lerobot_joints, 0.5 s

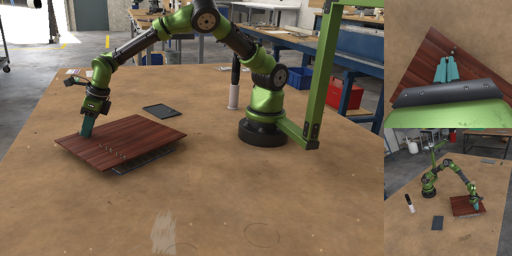R joints -20 49 -34 82 25 45 153, 575 -32 53, 33 -6 -94, -18 -98 0, 6. Camera 472 911 459, -22 -89 -40, -97 23 2
{"j1.pos": -19.7, "j2.pos": 49.3, "j3.pos": -34.5, "j4.pos": 82.0, "j5.pos": 24.6, "j6.pos": 44.9, "j7.pos": 153.3, "grip.pos": 6}

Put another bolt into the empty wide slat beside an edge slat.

{"j1.pos": -19.7, "j2.pos": 49.5, "j3.pos": -34.6, "j4.pos": 81.6, "j5.pos": 24.1, "j6.pos": 45.9, "j7.pos": 153.3, "grip.pos": 22}
